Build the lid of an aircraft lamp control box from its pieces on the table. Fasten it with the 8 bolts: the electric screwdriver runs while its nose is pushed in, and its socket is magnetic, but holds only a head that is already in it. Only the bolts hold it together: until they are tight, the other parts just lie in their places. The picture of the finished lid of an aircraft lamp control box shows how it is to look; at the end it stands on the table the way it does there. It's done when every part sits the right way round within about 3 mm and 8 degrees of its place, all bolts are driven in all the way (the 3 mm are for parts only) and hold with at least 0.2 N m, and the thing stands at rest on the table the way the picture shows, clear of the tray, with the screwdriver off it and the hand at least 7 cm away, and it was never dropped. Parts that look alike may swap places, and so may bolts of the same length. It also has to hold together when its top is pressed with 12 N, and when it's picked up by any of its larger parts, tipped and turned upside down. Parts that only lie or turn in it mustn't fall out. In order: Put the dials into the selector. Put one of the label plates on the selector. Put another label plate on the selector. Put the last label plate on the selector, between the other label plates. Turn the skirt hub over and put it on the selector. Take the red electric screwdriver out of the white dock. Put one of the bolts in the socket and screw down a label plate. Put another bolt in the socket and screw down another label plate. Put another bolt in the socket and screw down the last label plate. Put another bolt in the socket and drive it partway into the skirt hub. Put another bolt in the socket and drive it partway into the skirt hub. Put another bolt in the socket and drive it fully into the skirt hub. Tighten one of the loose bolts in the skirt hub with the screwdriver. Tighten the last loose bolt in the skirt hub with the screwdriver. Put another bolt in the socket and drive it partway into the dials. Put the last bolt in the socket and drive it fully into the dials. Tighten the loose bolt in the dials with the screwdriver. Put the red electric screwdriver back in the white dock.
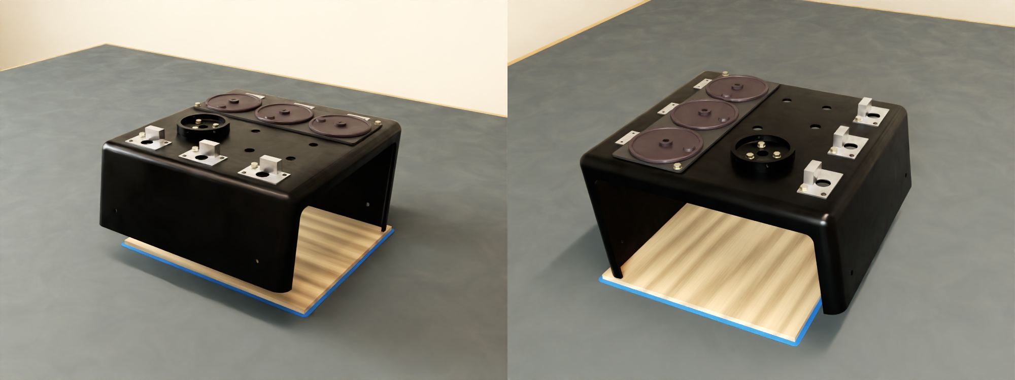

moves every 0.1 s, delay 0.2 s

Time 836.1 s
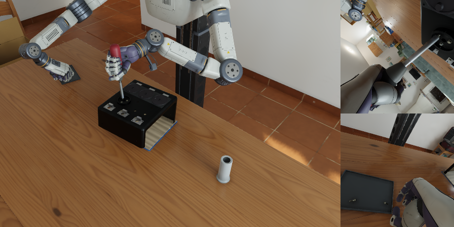C541 R367705547489598516598508521004t517533607i518560608m507543574r490540566l479539560e389638597 L448642462479507403595480478000t536435602i520465573m506467572r491472569l479472567e556662498

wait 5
Lr499486482
hold
L500500499
Li502493479
L501500501t497491495l498487480
L500500502
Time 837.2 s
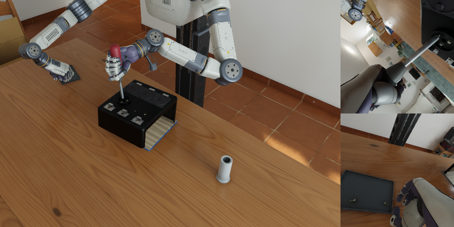C541 R367705547489598516598508521004t517533607i518560608m507543574r490540566l479539560e389638597 L448642462479507403596481478000t536435602i520465573m506467572r492472569l479472567e556662498

L499500502
L498500502
L498500501
L498500500r498485484
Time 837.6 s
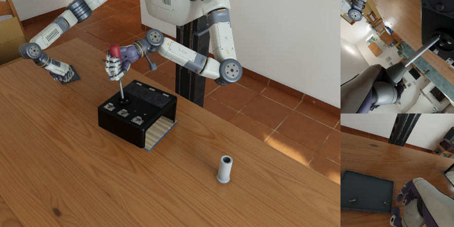C541 R367705546489598516598508521004t517533607i518560608m507543574r490540566l479539560e389638596 L447642462479506403595480478000t536436603i520465573m506467572r492472567l479472567e555662498

L498500499
L499499498t497490494
L500499498r498485485
L502499498m499487486
